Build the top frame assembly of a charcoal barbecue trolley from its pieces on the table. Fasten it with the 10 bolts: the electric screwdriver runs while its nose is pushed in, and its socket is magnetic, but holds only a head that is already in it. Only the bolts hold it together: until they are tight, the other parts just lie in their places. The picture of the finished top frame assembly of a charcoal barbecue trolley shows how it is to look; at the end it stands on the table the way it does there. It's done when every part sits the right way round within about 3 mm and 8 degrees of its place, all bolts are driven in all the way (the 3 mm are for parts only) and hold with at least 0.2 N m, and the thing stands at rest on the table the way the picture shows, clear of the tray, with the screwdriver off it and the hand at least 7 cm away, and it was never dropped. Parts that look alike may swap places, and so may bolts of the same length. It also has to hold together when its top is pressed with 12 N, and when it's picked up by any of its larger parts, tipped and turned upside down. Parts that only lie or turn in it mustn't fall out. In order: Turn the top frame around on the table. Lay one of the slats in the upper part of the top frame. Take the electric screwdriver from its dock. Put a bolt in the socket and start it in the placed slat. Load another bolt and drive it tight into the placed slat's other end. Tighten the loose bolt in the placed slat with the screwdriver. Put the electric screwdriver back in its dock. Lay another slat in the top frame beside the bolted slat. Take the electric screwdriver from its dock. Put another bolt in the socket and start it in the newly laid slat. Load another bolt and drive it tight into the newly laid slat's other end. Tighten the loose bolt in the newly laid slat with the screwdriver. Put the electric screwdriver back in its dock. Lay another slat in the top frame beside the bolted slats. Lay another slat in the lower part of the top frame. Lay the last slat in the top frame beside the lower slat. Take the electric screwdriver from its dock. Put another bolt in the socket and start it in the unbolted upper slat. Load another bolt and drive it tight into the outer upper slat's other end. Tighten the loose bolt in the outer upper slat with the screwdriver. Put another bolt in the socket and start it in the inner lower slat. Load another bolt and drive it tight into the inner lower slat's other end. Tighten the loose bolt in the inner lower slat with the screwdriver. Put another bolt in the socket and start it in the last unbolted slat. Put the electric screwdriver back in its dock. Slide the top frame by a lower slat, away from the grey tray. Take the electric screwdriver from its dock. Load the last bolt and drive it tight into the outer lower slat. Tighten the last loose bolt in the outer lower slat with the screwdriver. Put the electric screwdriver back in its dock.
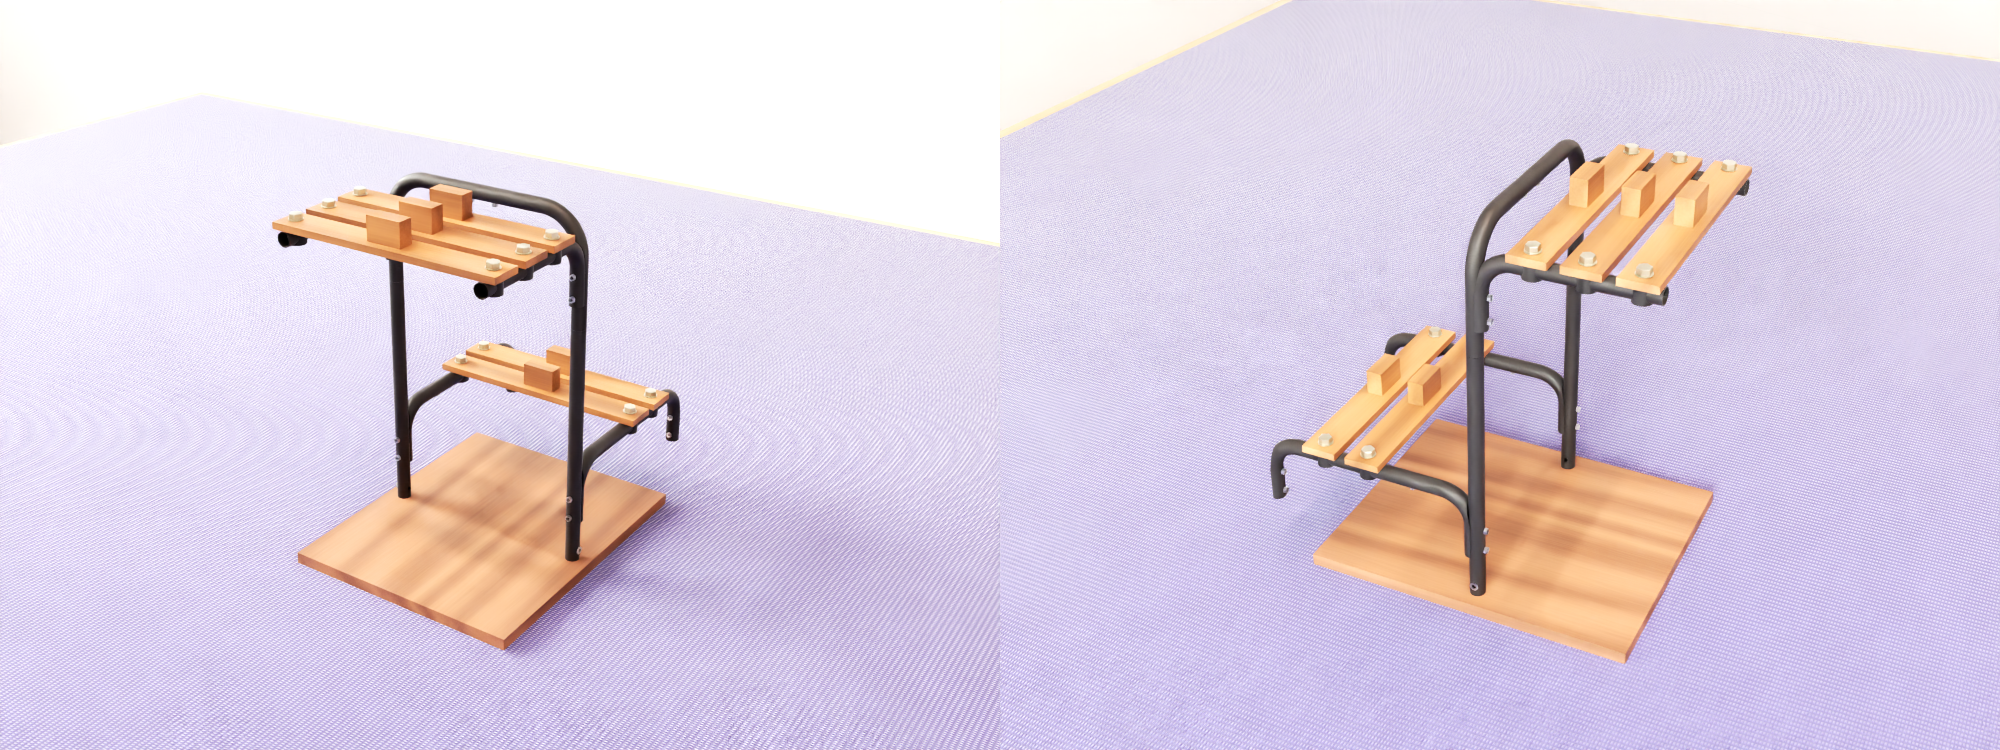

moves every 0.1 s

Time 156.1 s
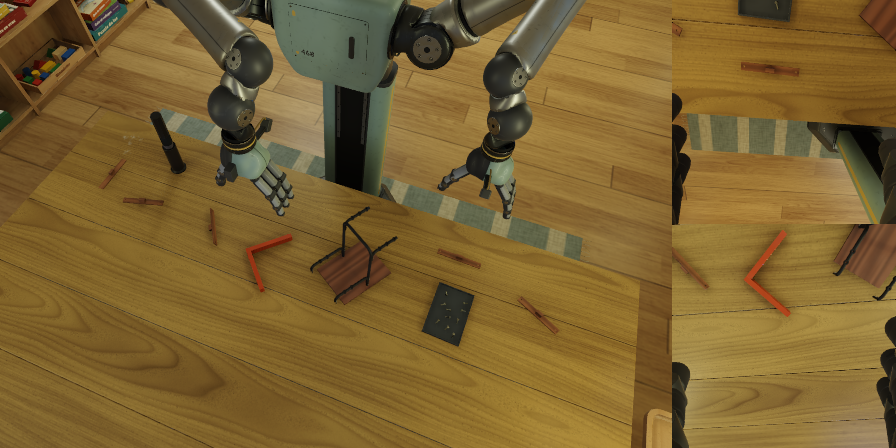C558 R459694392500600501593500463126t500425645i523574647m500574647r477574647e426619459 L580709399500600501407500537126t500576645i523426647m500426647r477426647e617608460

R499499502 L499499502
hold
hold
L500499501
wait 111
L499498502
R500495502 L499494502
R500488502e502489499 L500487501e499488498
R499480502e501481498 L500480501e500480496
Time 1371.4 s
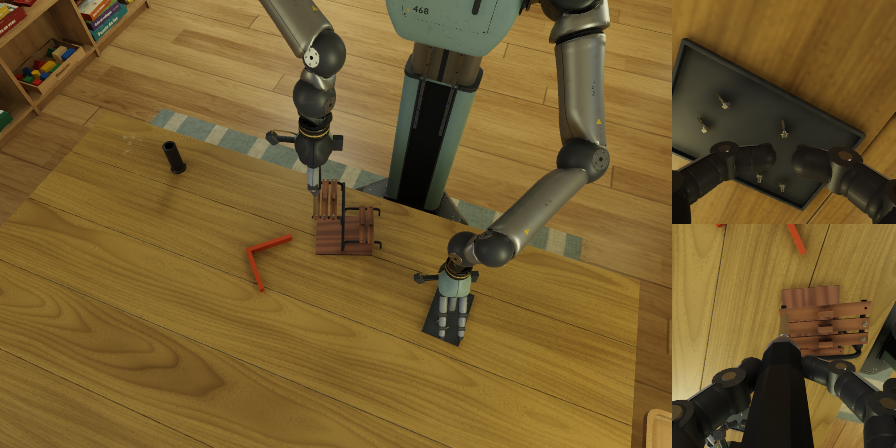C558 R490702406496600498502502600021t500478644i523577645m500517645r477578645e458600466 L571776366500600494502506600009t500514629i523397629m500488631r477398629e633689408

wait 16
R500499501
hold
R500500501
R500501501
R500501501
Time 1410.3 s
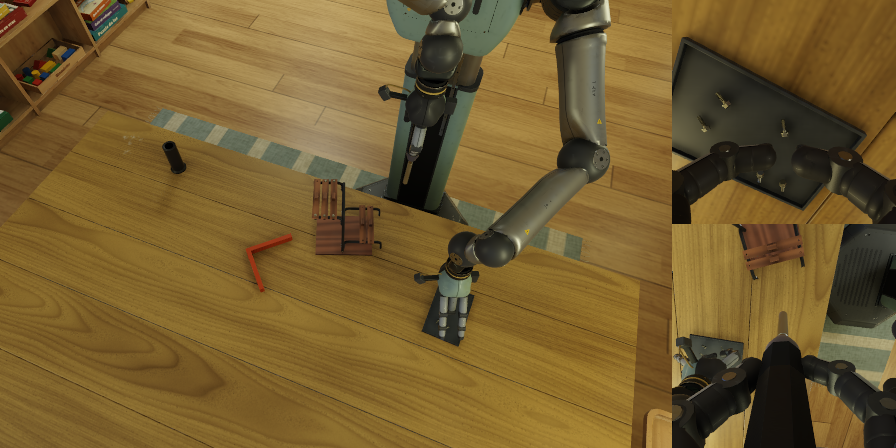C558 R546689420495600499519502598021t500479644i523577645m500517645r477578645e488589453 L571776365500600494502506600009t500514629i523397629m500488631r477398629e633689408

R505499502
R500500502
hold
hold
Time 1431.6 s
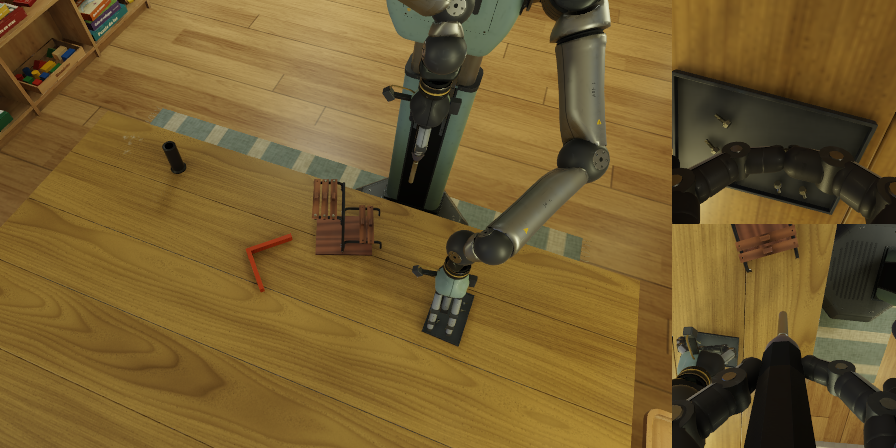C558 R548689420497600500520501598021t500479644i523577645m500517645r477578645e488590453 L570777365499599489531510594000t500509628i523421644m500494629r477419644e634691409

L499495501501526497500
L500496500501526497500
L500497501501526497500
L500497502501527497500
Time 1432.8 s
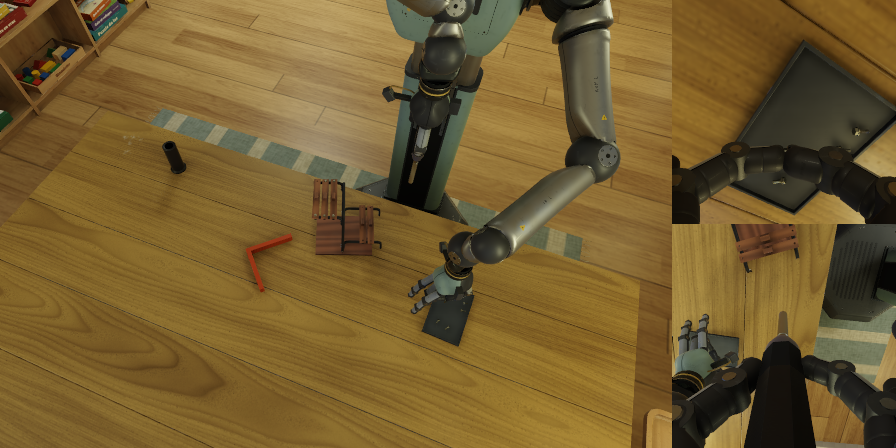C558 R548689420497600500520501598021t500479644i523577645m500517645r477578645e488590452 L571774365499600494600501503000t500508628i523421644m500494630r477419644e633682403

L500498501501527498500e495490494
L500498501500527498500
L500498501500526498500
L499498502501527498500
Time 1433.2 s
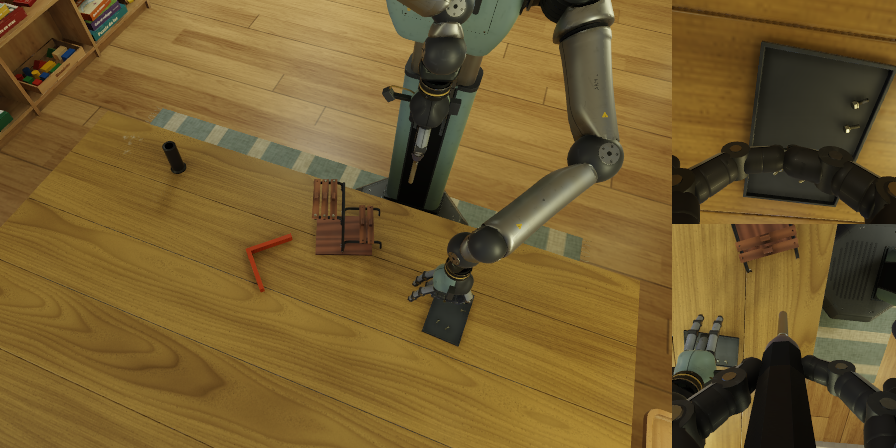C558 R548689420497600500520501598021t500479644i523577645m500517645r477578645e488590452 L571774365500600494595498468000t500508628i523421644m500494630r477419644e632679401

L499498501501527499500
L500499502501527499500
L500498501501527499500
L501498501501527499500
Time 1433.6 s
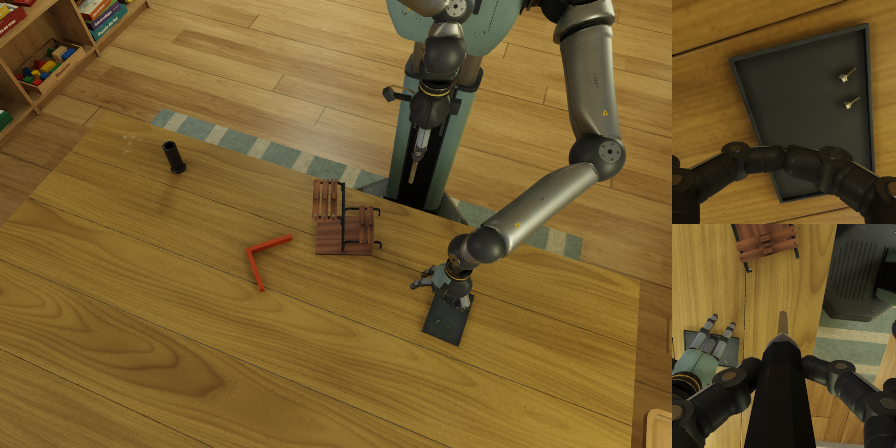C558 R548689420497600500520501598021t500479644i523577645m500517645r477578645e488590452 L571774365500600496570498429000t500508628i523421644m500494630r477419644e632676400

L500498501501527499500
L500498501500527499500
L500498502500527499500
L500498501501527499500
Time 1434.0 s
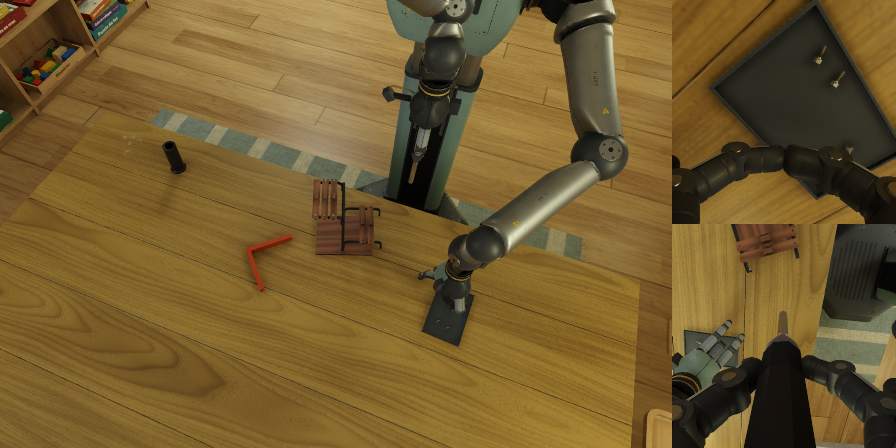C558 R548689420497600500520501598021t500479644i523577645m500517645r477578645e488590452 L571773365500600498536498407000t500508628i523421644m500494630r477419644e631674398

L499498501501527499500
L499499501501527500500
L500498501501526500500
L501498501501525500500
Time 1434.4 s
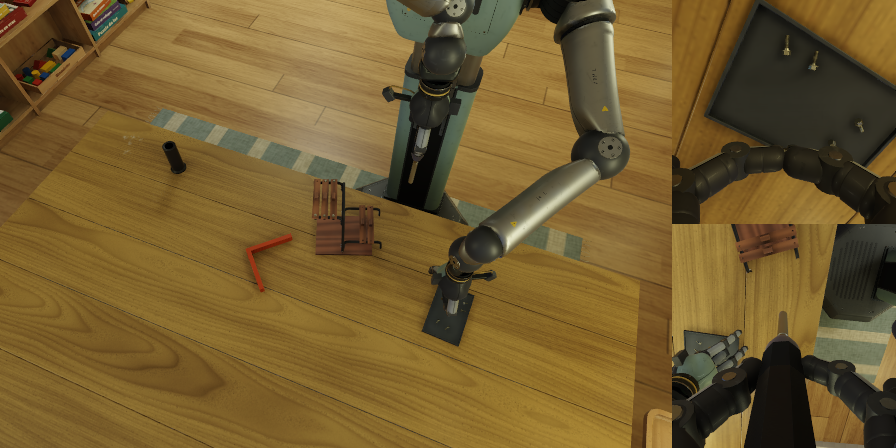C558 R548689420497600500520501598021t500479644i523577645m500517645r477578645e488590452 L571773365500600499497499400000t500508628i523421644m500494630r477419644e630671397

L500499502500520500500
L500499502500513500500
L500498501500506500500
L500499501500502499500
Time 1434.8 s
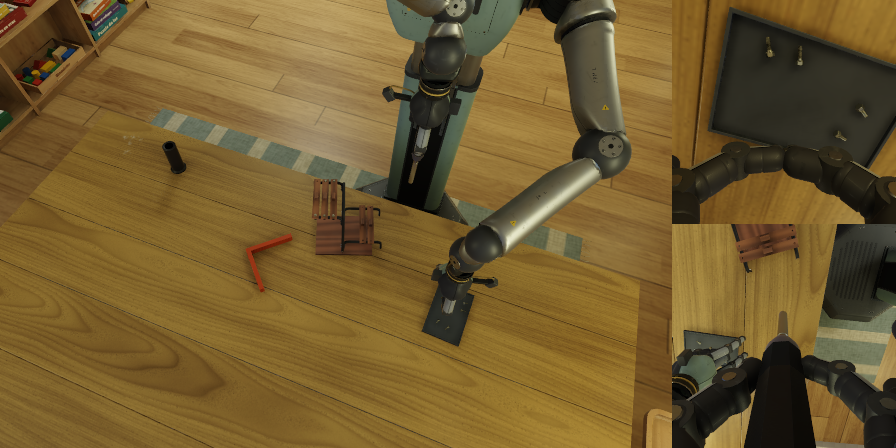C558 R548689420497600500520501598021t500479644i523577645m500517645r477578645e488590452 L571773365499600500480500402000t500508628i523421644m500494630r477419644e630670396

hold
L499499502500500500500
hold
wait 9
L500498502
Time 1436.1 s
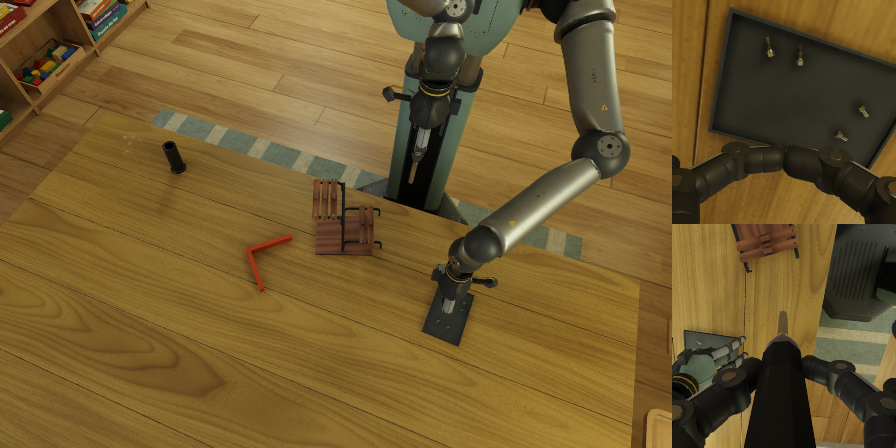C558 R548689420497600500520501598021t500479644i523577645m500517645r477578645e488590452 L571773365500600500480500402000t500508628i523421644m500494630r477419644e629670396

L499497503500500501500
L498496504500500503500
L498496506501500505500
L498494508501500506500
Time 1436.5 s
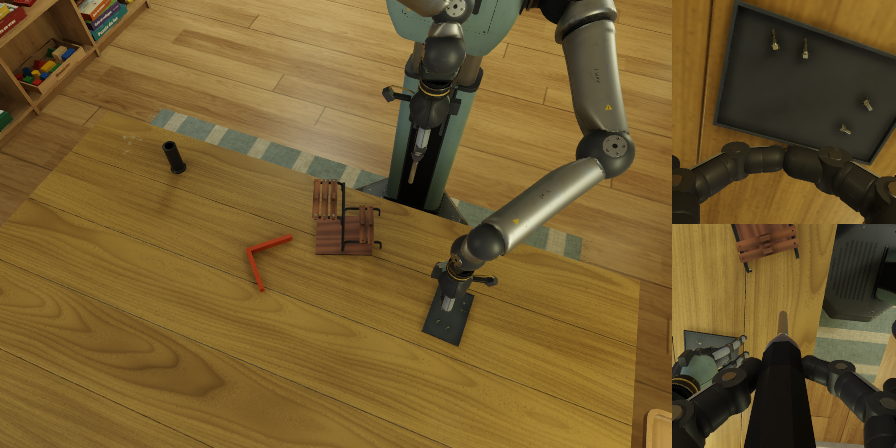C558 R548689420497600500520501598021t500479644i523577645m500517645r477578645e488590452 L571772366496600501480500402000t500508628i523421644m500494630r477419644e633670397

L498492510501500507500
L497491512502500508500
L497491513502500509500
L495491512502500509500
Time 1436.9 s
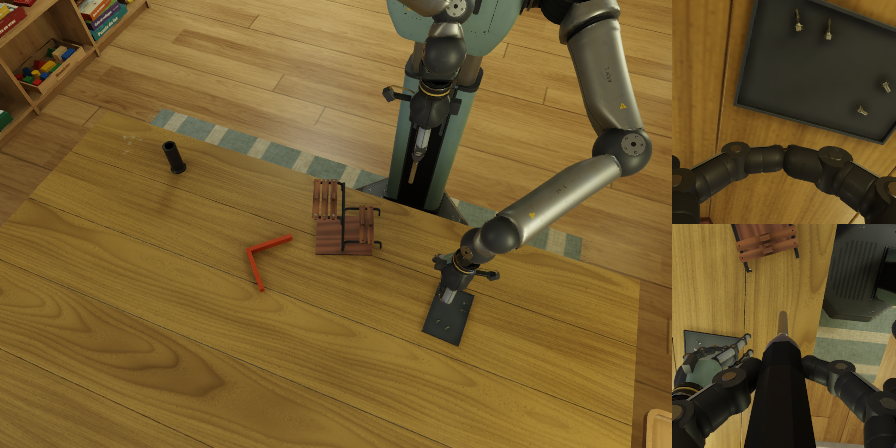C558 R548689420497600500520501598021t500479644i523577645m500517645r477578645e488590452 L569769370484599503480500402000t500508628i523421644m500494630r477419644e641670398

L495491512502500509500
L495491512502500509500
L496491511502500509500
L496491511502500509500
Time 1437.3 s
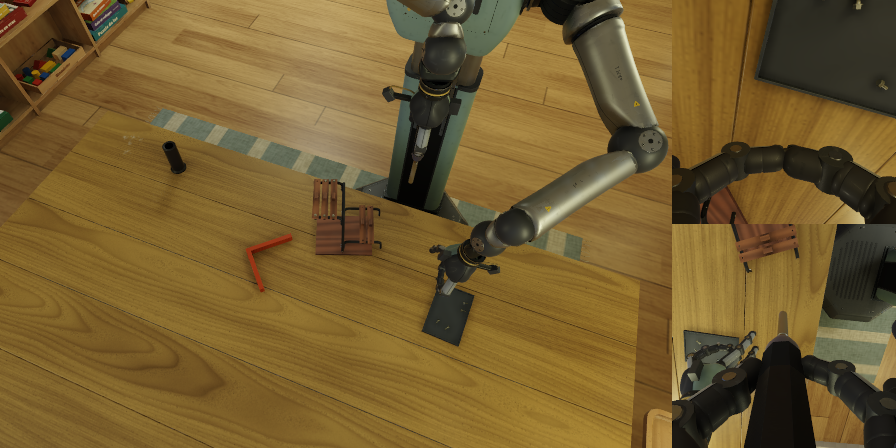C558 R548689420497600500520501598021t500479644i523577645m500517645r477578645e488590452 L567766375472596506480500402000t500508628i523421644m500494630r477419644e650670401

L495492511502500509500
L496492512502500509500
L496491511502500509500
L496491511502500509500
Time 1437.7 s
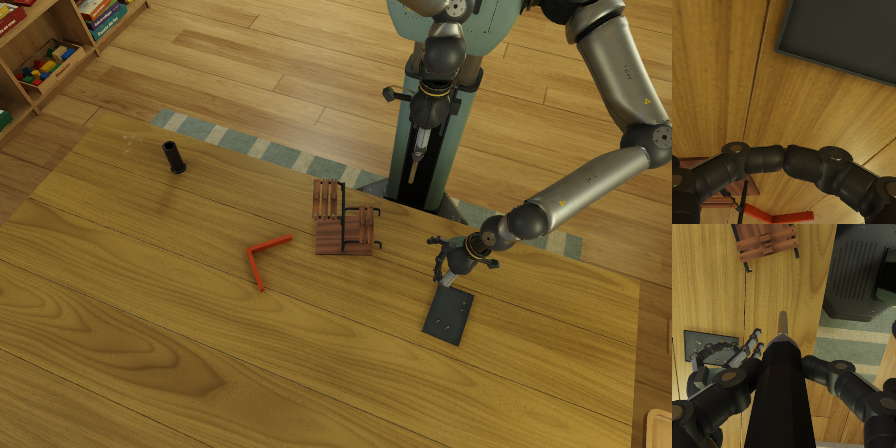C558 R548689420497600500520501598021t500479644i523577645m500517645r477578645e488590452 L565762379459591508480500402000t500508628i523421644m500494630r477419644e657671404

L496492511502500509500
L496492512502501509500
L496491511501500509500
L496492512502500509500
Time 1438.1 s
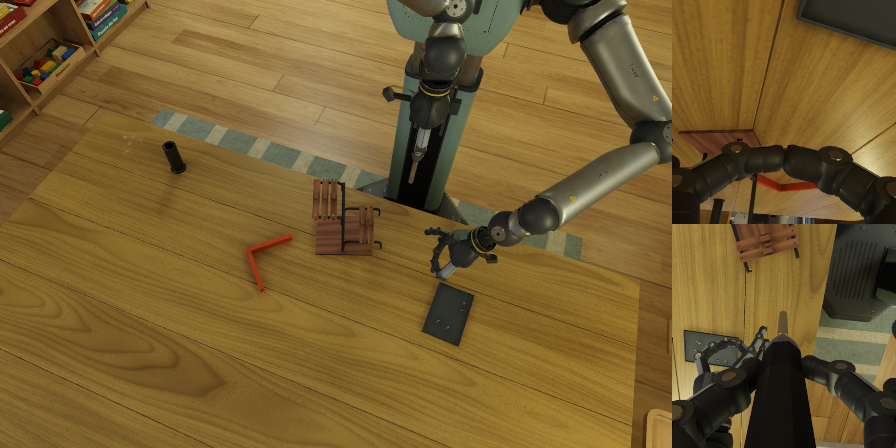C558 R548689420497600500520501598021t500479644i523577645m500517645r477578645e488590452 L563759384448584511480500402000t500508628i523421644m500494630r477419644e663671407

L495492511502500509500
L496492511502500509500e511499505
L496492512502500509500m500503499
L496492511502500509500t500497498
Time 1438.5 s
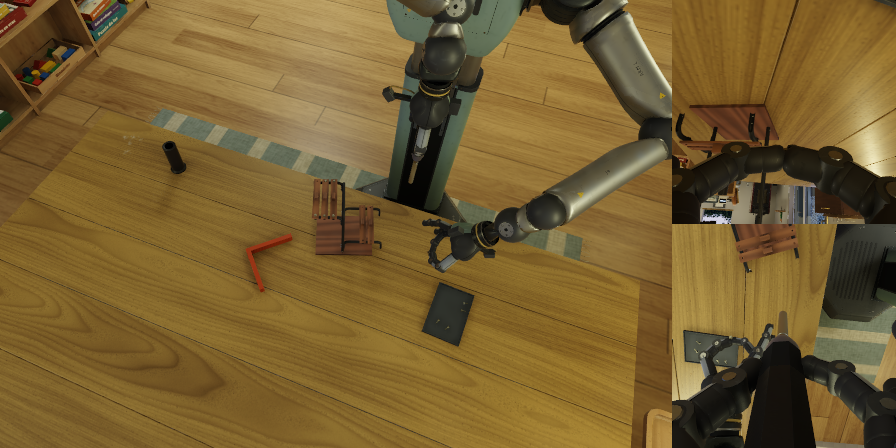C558 R548689420497600500520501598021t500479644i523577645m500517645r477578645e488590453 L561756388437576513480500402000t500508628i523421644m500494630r477419644e669671410

L496492512501500509500m500504498
L496492511501500509500
L495492512502500509500
L495492511502500509500
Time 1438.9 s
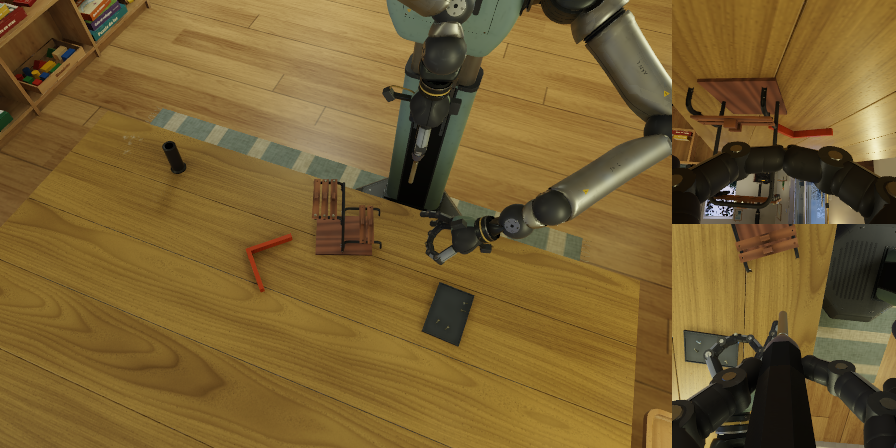C558 R548689420497600500520501598021t500479644i523577645m500517645r477578645e488590453 L559752393427567515480500402000t500508628i523421644m500494630r477419644e673672414

L496492511502500509500
L496492512502500509500
L496492513501500509500
L496492513501500509500
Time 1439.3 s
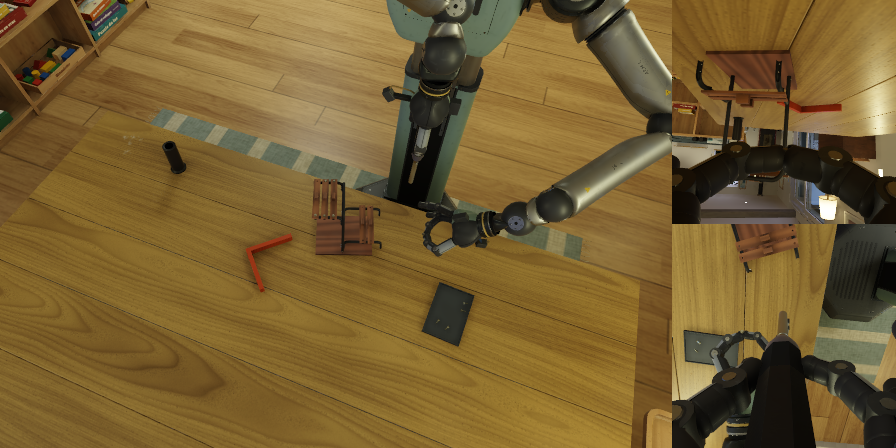C558 R548689420497600500520501598021t500479644i523577645m500517645r477578645e488590453 L557749397419557516480500402000t500508628i523421644m500494630r477419644e676673417

L495491512502500509500
L495491512502500509500
L495492512502500509500
L495492512502500509500
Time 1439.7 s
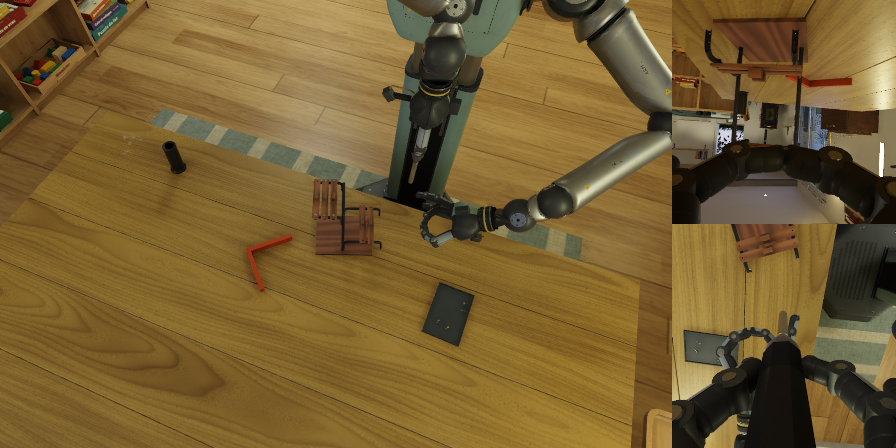C558 R548689420497600500520501598021t500479644i523577645m500517645r477578645e488590453 L555745402412545518480500402000t500508628i523421644m500494630r477419644e678675420

L496492512502500509500
L496492511502500509500m500504499
L495493511501500509500
L495493512501500509500
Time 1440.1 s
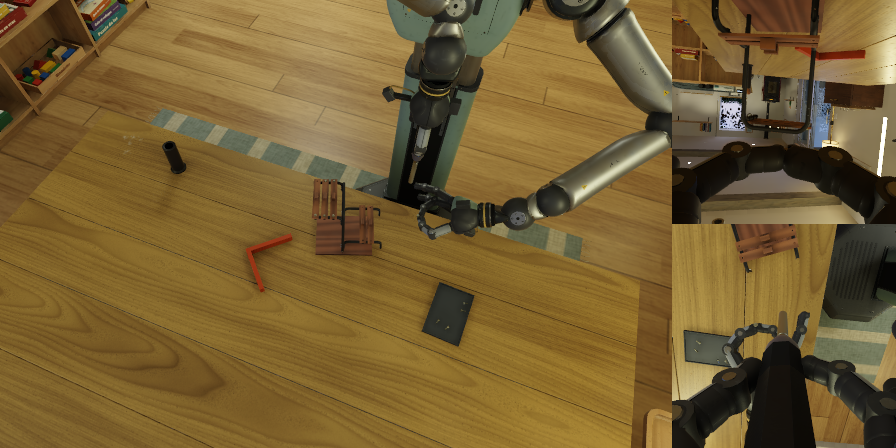C558 R548689420497600500520501598021t500479644i523577645m500517645r477578645e488590453 L553742407407532519480500402000t500508628i523421644m500494630r477419644e679677423

L495493512502500509500i500498500m500503499
L495493512502500509500i500497499r500498499
L495492512502500509500
L495492512502500509500i500498499
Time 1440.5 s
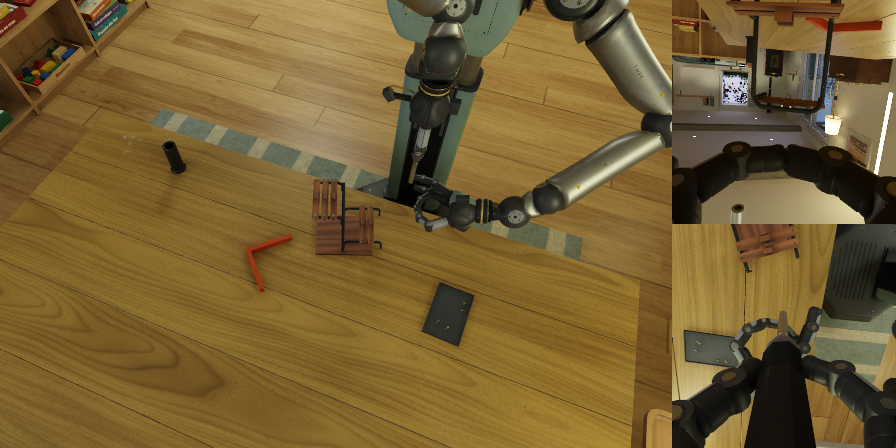C558 R548689420497600500520501598021t500479644i523577645m500517645r477578645e488590453 L551739411404519520480500402000t500508628i523418643m500495630r477418643e680680425

L495492512502500509500r500498499
L495492511501500509500
L495493511501500509500
L495494510501500507500
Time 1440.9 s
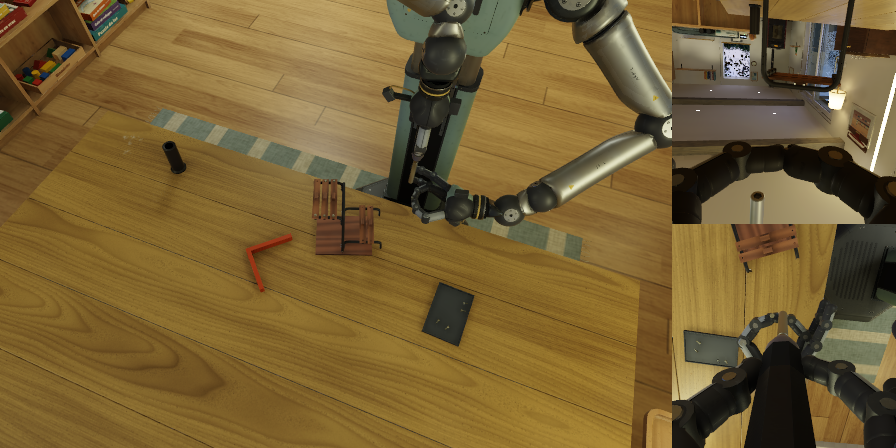C558 R548689420497600500520501598021t500479644i523577645m500517645r477578645e488590453 L549736416402506520480500402000t500508628i523417643m500495630r477417642e679684428

L496495508501500505500
L496496506501500504500
L497498505
L498499503
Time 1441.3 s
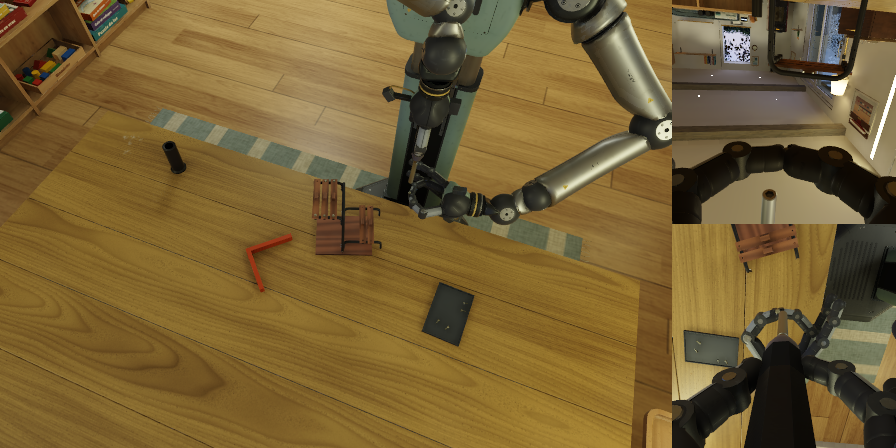C558 R548689420497600500520501598021t500479644i523577645m500517645r477578645e488590453 L547734418402500520480500402000t500508628i523417643m500495630r477417642e678686429

hold
L499499501
L499499501
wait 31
R499500502500503500500
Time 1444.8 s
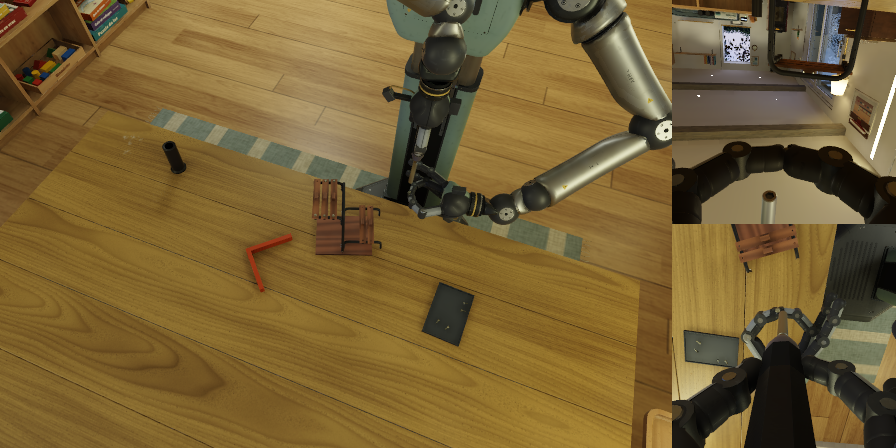C558 R548689420497600500520501598021t500479644i523577645m500517645r477578645e488590453 L547734418402500520480500402000t500508628i523417643m500495630r477417642e678686429

R498500502500507499500
R498501501500508499500
R498501501500508499500
hold
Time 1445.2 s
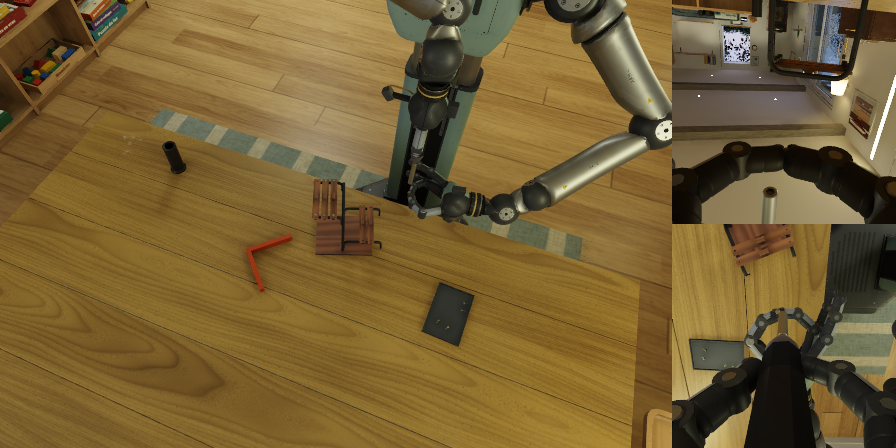C558 R547690420498600500530500595021t500479644i523577645m500517645r477578645e487592452 L547734418402500520480500402000t500508628i523417643m500495630r477417642e678686429

hold
R500498502500500500500
hold
hold
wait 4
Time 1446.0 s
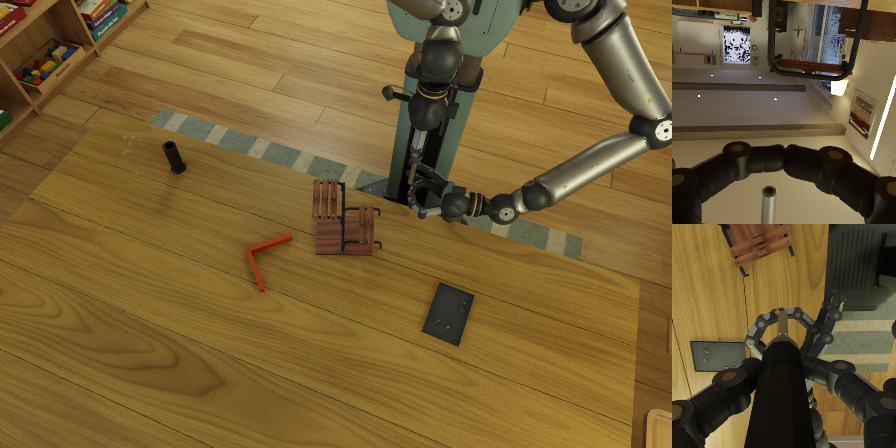C558 R547690420498600501532500595021t500479644i523577645m500517645r477578645e487592452 L547734418402500520480500402000t500508628i523417643m500495630r477417642e678686429

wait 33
R499499501
R499502500500497500500
R500507498500494500500
R500509496500492500500
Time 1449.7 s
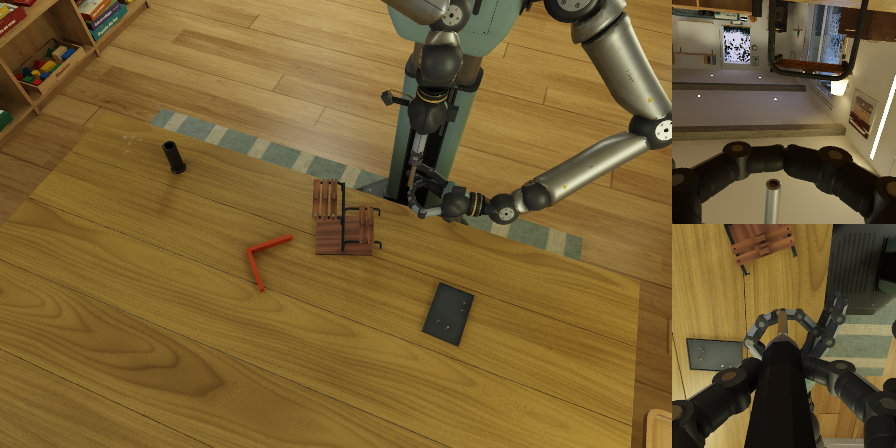C558 R547693419498600501526500597021t500479644i523577645m500517645r477578645e487593451 L547734418402500520480500402000t500508628i523417643m500495630r477417642e678686429

R500509496499492500500
R499507499
R499504502
R499501502
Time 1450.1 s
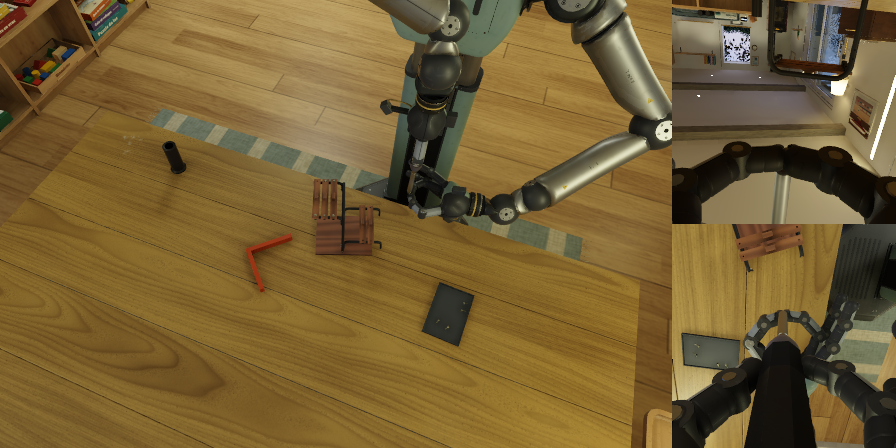C558 R547696418498600500520500598021t500479644i523577645m500517645r477578645e488594450 L547734418402500520480500402000t500508628i523417643m500495630r477417642e678686429

R499501502
R500501502
R500501502500499500500
R500501502
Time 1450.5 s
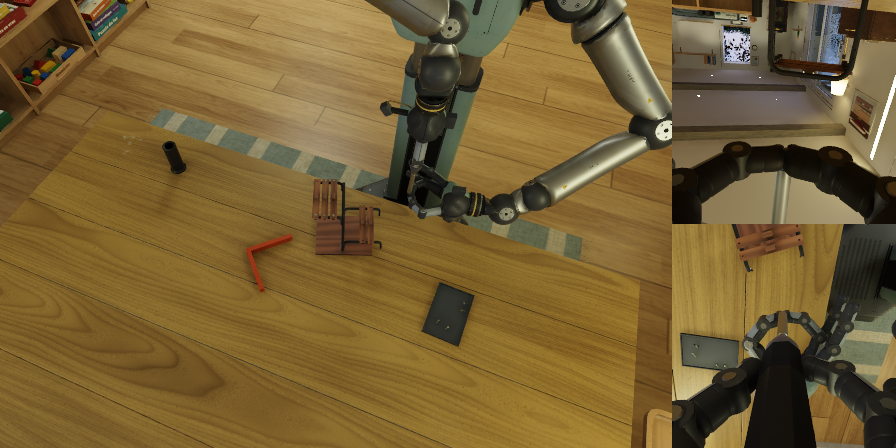C558 R547697418498600500520500598021t500479644i523577645m500517645r477578645e488595450 L547734418402500520480500402000t500508628i523417643m500495630r477417642e678686429

hold
R499500502
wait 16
R500499501
hold
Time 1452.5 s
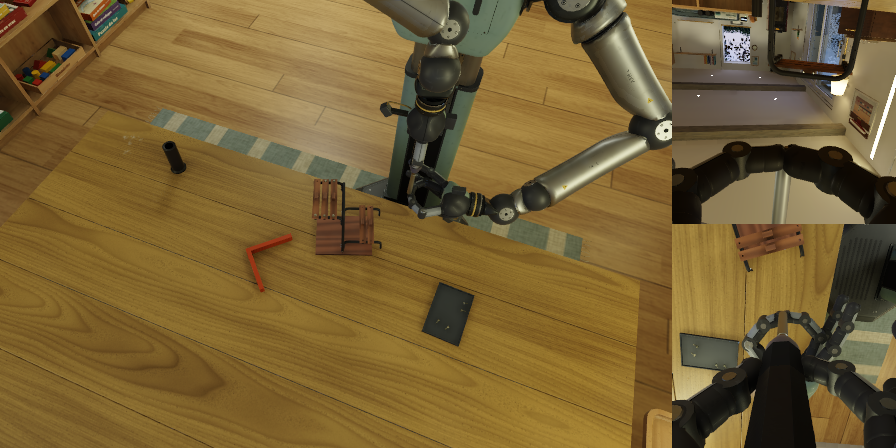C558 R547697418498600500520500598021t500479644i523577645m500517645r477578645e488595449 L547734418402500520480500402000t500508628i523417643m500494630r477417642e678686429

R500499502
R500499502500495500500e502497500
R499499502500490499500
R499499502500492499500
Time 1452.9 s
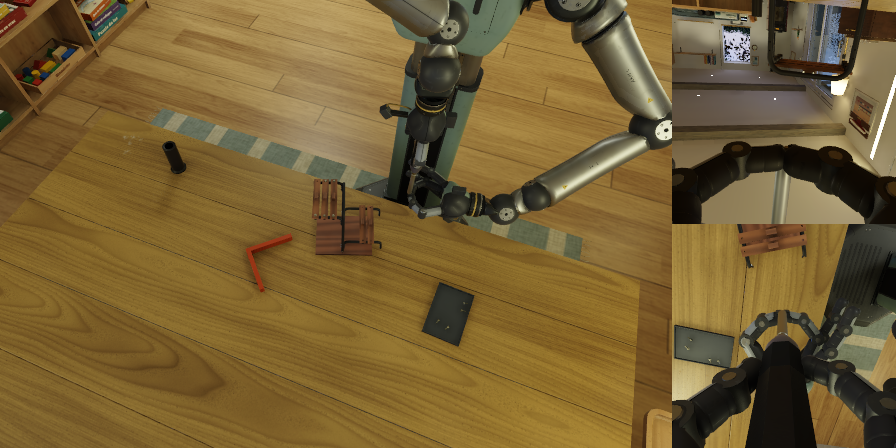C558 R548697418499600500511500599021t500479644i523577645m500517645r477578645e488594450 L547734418402500520480500402000t500508628i523417643m500494630r477417642e678686429

R498500502500498500500
R499499501500505500500 Lt500496497
R500499500500511500500 Li500501501r500502501
R500499501500514500500
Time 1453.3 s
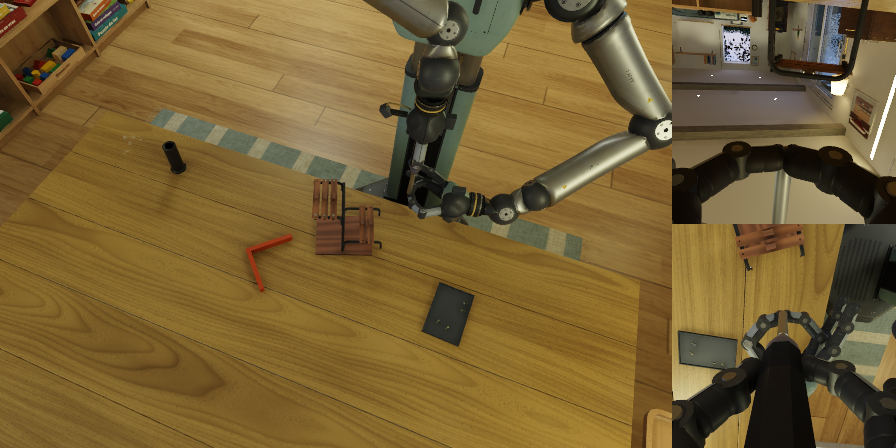C558 R547697418498600500521500598021t500479644i523577645m500517645r477578645e488595449 L547734418402500520480500402000t500508628i523417643m500494630r477417643e678686429

R500499501500513500500 Li500501500r500501500
R500499502500508500500 Li500499499r500499500
R500498502500502500500 Li500499499
R500498502500494500500
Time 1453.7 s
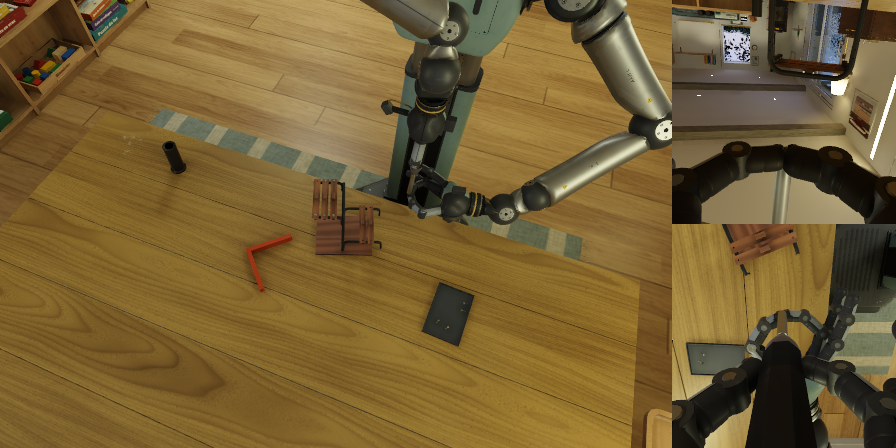C558 R548697418498600501529500596021t500479644i523577645m500517645r477578645e488596449 L547734418402500520480500402000t500508628i523417643m500494630r477417643e678686429

R500499502500489500500
R499499502500492500500
hold
Lr500500499
hold
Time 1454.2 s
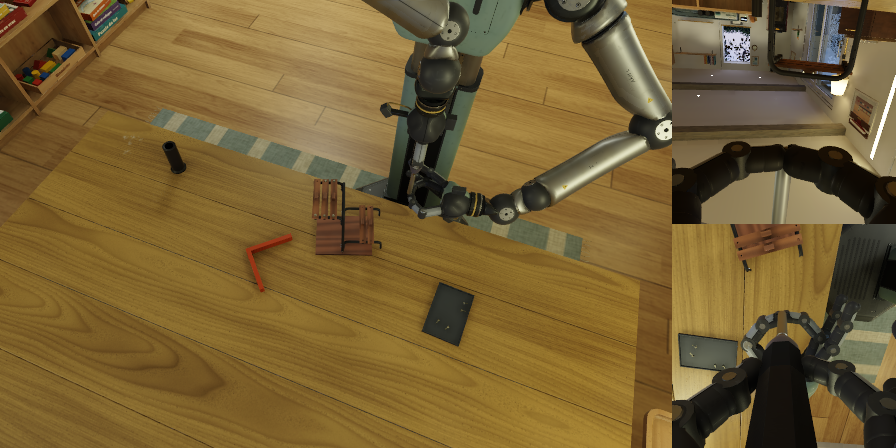C558 R548698418498600501520500598021t500479644i523577645m500517645r477578645e488595449 L547734418402500520480500402000t500508628i523417643m500494630r477417643e678686429

hold
R500498501 Lr500499500
hold
hold
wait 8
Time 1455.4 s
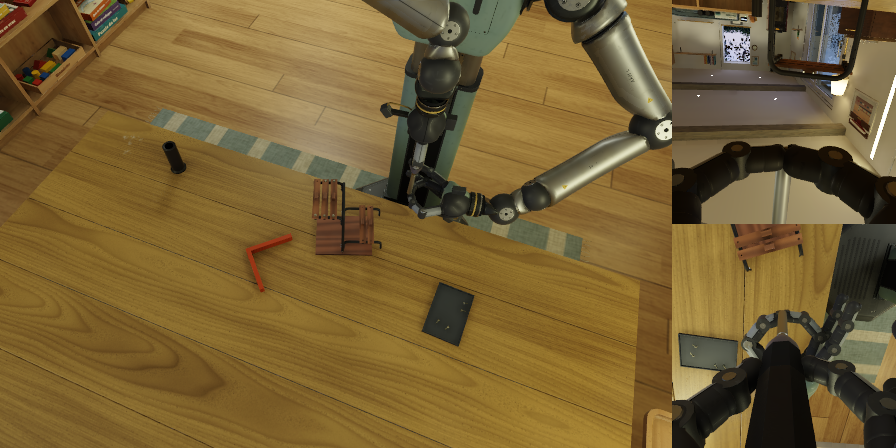C558 R548698418498600501520500598021t500479644i523577645m500517645r477578645e488595449 L547734418402500520480500402000t500508628i523417643m500494630r477416642e678686429

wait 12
Lt500497498
hold
hold
hold
hold
hold
hold
hold
hold
hold
R499497502
R499495502
R499493502
R500489503
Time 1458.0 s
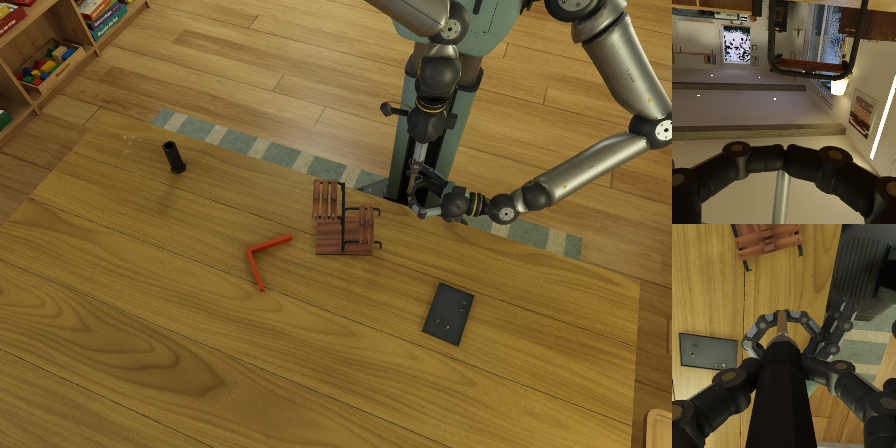C558 R548696418498600501520500598021t500479644i523577645m500517645r477578645e488595449 L547734418402500520480500402000t500508628i523417643m500494630r477416642e678686429

R500484505e500489507
R500482507 Lt500497499m500504497
R500484508 Li500501500r500501501
R499500501 Li500502501r500502501
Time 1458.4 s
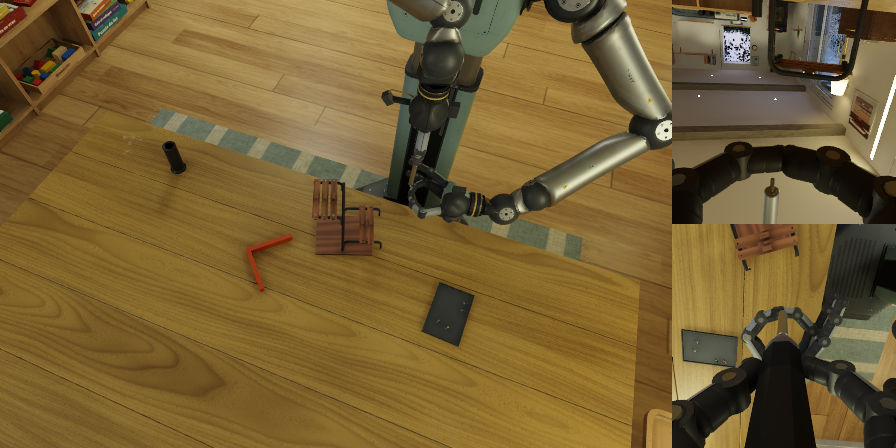C558 R548690420498600501520500598021t500479644i523577645m500517645r477578645e487590452 L547734418402500520480500402000t500507628i523417643m500495630r477416643e678686429

Li500502501
Li500502501
Lr500502501
hold
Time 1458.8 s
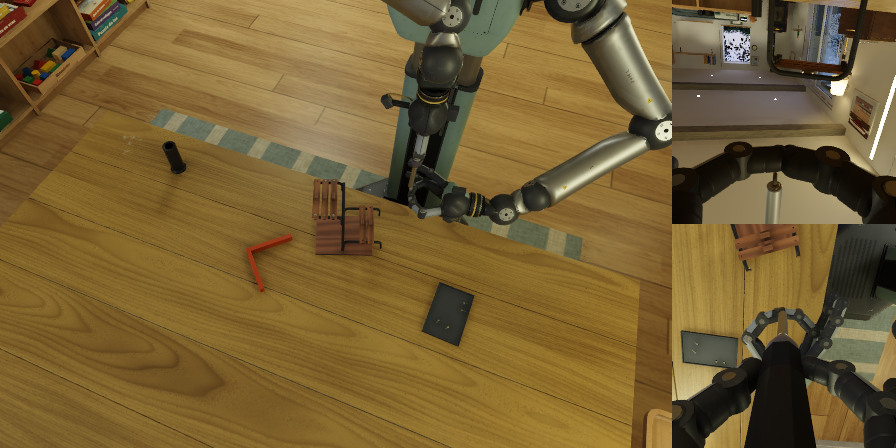C558 R548692419498600501520499598021t500479644i523577645m500517645r477578645e488592451 L547734418402500520480500402000t500507628i523419644m500495630r477419644e678686429

hold
Lr500501500
hold
hold
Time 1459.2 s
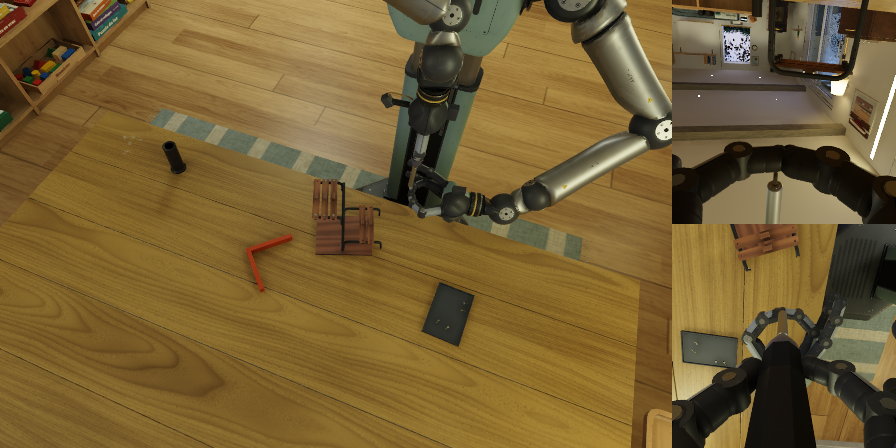C558 R548692419498600501520500598021t500479644i523577645m500517645r477578645e488592451 L547734418402500520480500402000t500507628i523419644m500495630r477420644e678686429

hold
R500497503
R500494505
R500492506
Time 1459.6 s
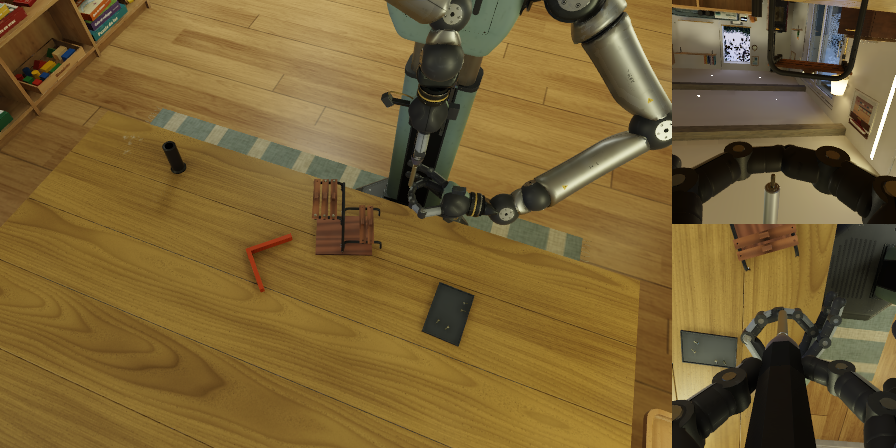C558 R548691420498600501520500598021t500479644i523577645m500517645r477578645e487591452 L547734418402500520480500402000t500507628i523419644m500495630r477420644e678686429

R500491506
R500493505
hold
hold
